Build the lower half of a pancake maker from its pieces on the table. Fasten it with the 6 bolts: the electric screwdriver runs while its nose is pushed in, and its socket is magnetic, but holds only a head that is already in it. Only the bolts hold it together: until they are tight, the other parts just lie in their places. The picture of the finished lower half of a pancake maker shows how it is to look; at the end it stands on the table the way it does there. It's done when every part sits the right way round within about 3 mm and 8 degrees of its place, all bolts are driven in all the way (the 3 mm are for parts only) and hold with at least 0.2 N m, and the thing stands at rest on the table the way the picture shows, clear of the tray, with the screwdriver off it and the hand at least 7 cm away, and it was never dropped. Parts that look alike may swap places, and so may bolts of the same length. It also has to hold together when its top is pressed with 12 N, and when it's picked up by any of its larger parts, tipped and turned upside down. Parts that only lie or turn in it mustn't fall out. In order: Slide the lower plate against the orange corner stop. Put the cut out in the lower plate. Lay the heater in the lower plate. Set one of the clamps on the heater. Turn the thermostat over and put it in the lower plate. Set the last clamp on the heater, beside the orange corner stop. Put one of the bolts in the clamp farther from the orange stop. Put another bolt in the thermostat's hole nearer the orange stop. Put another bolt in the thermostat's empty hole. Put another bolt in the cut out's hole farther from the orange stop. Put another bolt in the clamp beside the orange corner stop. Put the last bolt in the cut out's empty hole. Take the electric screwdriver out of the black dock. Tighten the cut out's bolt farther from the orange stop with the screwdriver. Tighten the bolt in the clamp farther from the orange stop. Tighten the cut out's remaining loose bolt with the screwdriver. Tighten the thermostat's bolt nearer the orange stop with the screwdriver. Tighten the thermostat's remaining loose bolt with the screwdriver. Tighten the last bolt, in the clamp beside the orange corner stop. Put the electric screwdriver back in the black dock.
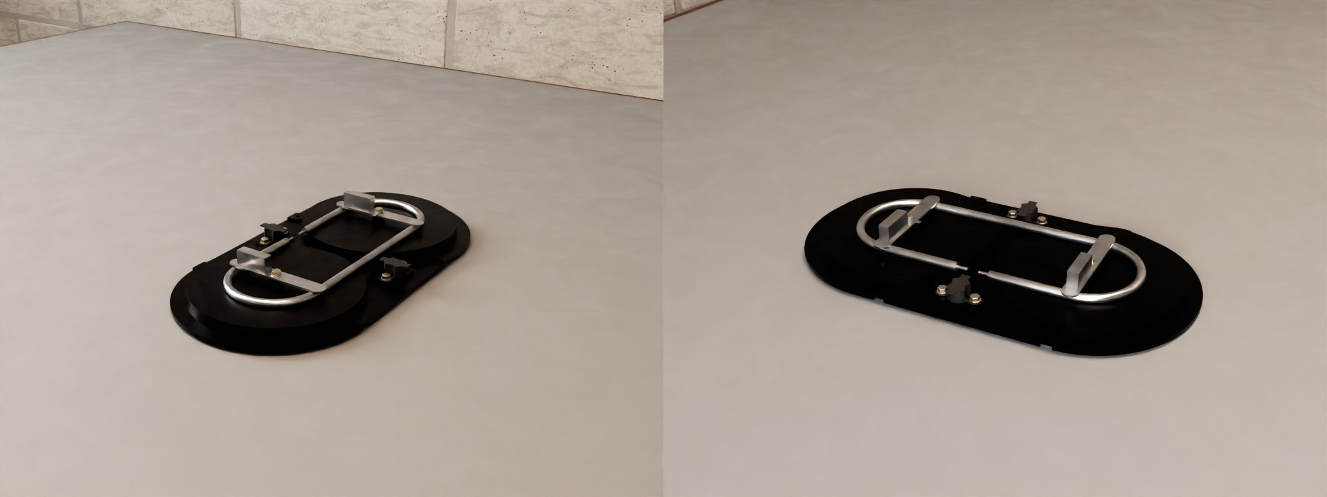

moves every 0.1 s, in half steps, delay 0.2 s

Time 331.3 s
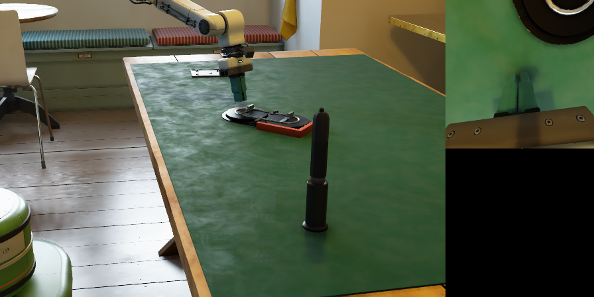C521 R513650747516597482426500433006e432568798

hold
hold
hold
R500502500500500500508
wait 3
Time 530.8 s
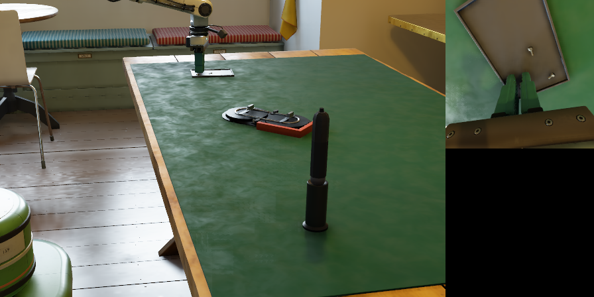C521 R477651845500600500484500401011e407566802

hold
R500500500500500500497
hold
hold
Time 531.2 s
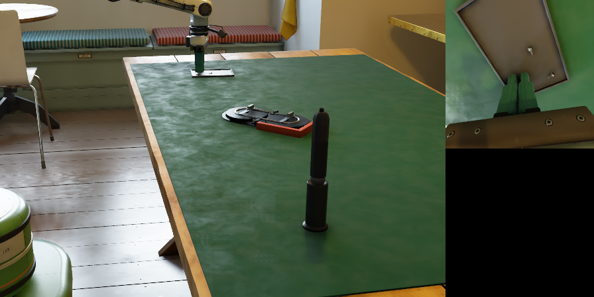C521 R477651845500600500484500401006e408566802

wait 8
R498498499
R499492497
R499482497
R502472494
R504464484500502500500
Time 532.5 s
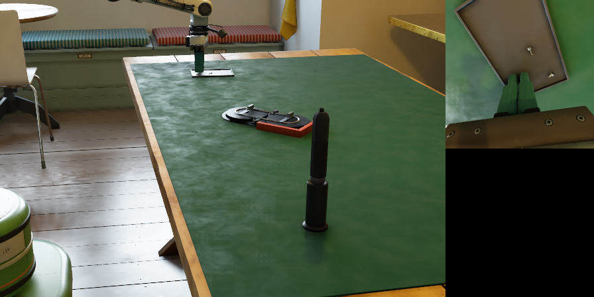C521 R477650845500600500484500401006e407566802

R510458469500506500500
R517454451500510500500e481488504
R522450431500514500500
R526452418500516500500
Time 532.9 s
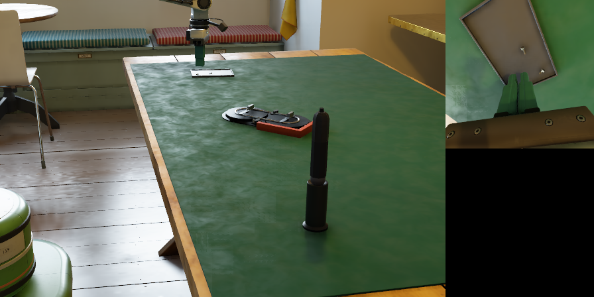C521 R478643842500600500482500402006e404563803

R528458410500518500500
R530468406499520502500
R533478403499520502500
R535488400498520499500e522506498
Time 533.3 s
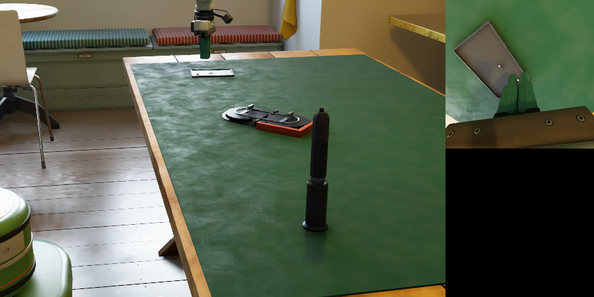C521 R485633823500600501470501405006e402559804

R535496400498520499500
R535498400498520499500
R537500400500520500500
R535500400500518500500e548514493
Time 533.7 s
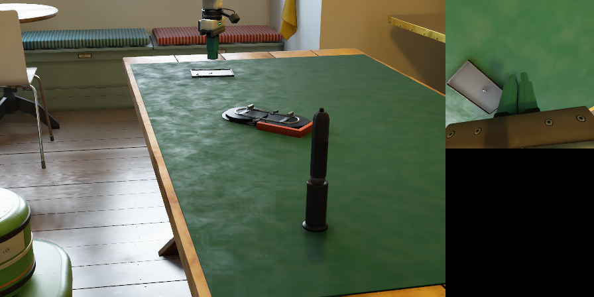C521 R492631803500600500456500410006e408561804

R537502399499520502500
R538506397500520500500
R535512400500520500500
R531524403498518499500e558526478
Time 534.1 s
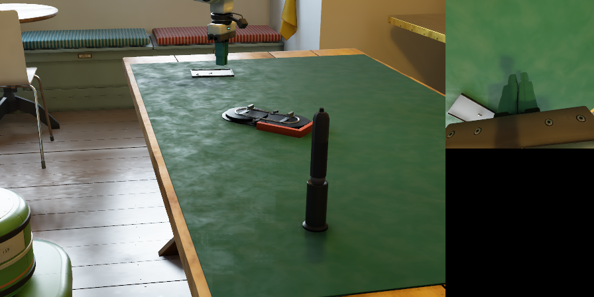C521 R500631782500600500444500417006e419563802

R533538410498518499500
R533548414500516500500
R529552419500516500500
R523550430500514500500
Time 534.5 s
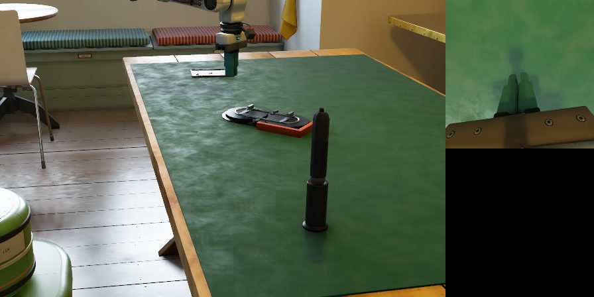C521 R506636765500600500435500424006e428567799

R517544444500512500500
R511536461500508500500
R504528478e506524485
R502520490499502497500
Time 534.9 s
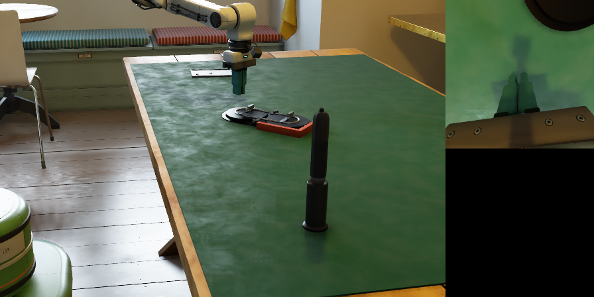C521 R512646750499600501427500431006e439573793

R501514496
hold
R500502500
hold
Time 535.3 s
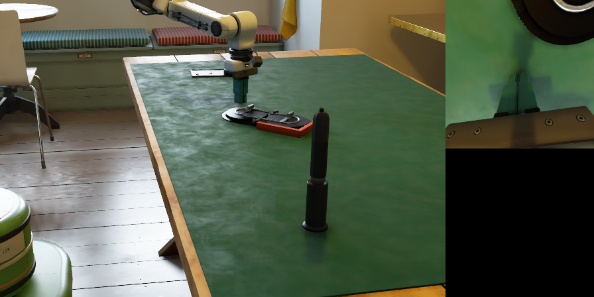C521 R512651747500600500426500433006e440576790

hold
hold
R500500500500500500508
hold
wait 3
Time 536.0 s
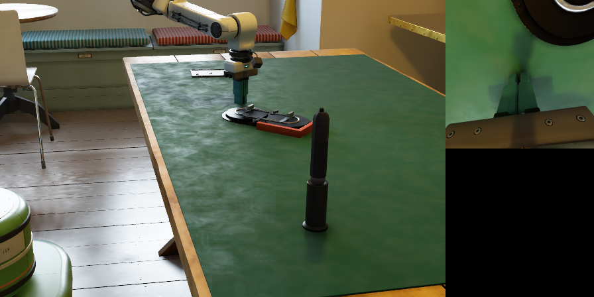C521 R512651747500600500426500433011e440577790

hold
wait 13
R500498500
R500494500493500495500
R499490502485500488508
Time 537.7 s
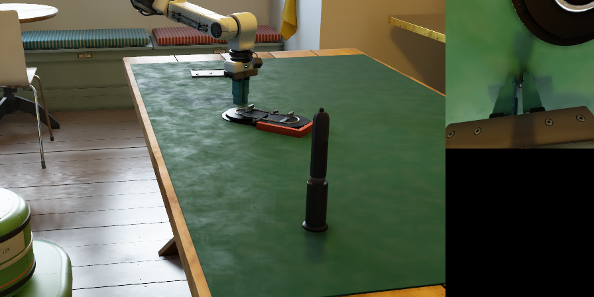C521 R512651747500600500426500433014e440577790

R497490503470500473500
R497492501457500462500
R497492501450500457500
R498492499449500454500
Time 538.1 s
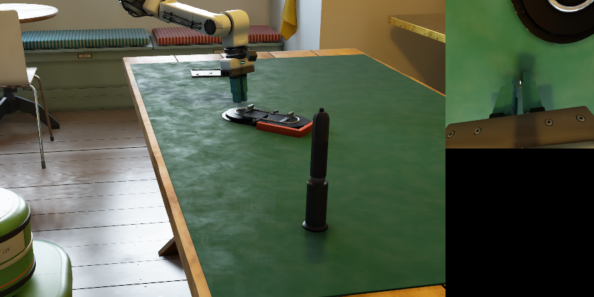C521 R512650747517597481426500433022e425580793

R497492501449500454500
R497494501449500454500
R499494502449500454500e425542462
R499494502450498457500
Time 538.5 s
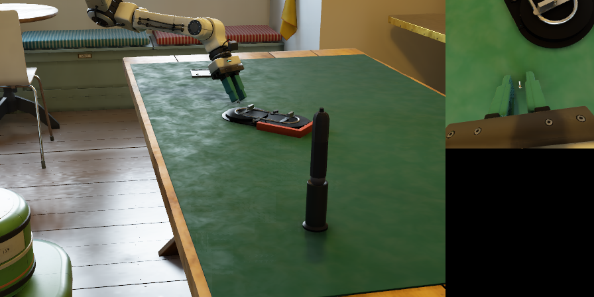C521 R512648747545574449425500433022e402589790

R499494502461498463500
R500496500472500474500
R501496498484502485500
hold
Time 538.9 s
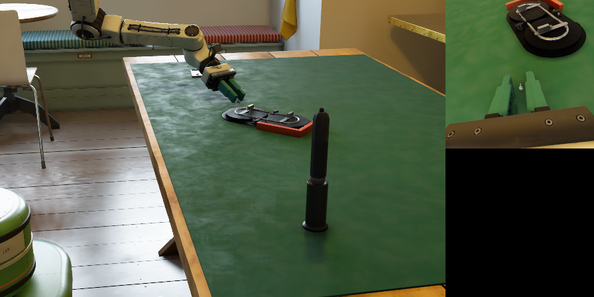C521 R512648748561545434426500432022e394596782

hold
hold
hold
hold
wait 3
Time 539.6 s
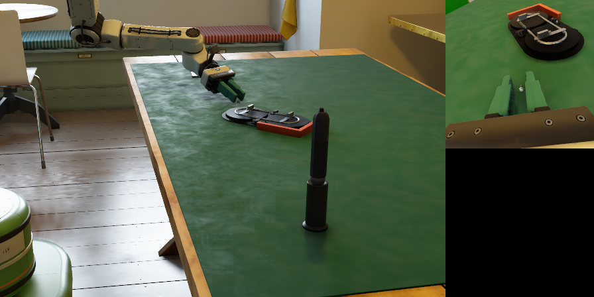C521 R512647748562539432426500433022e393599779

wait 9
R499500502498498499500
R499502504497496497500
R499504504
hold
R500500500498500499500
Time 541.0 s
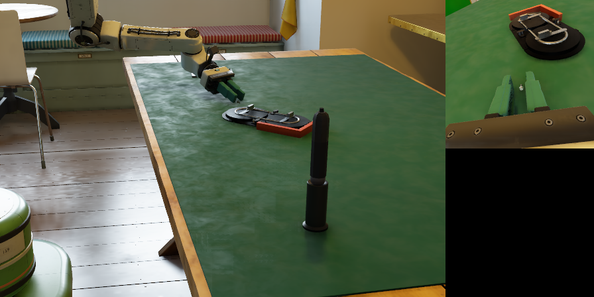C521 R512648748563538432427500432022e393600778

hold
hold
hold
hold
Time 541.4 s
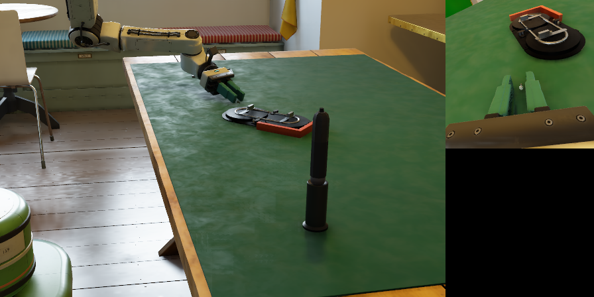C521 R512648748564537432427500432022e393601777

hold
R499500502
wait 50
R498500499500500500497
R498500499500500500509
hold
hold
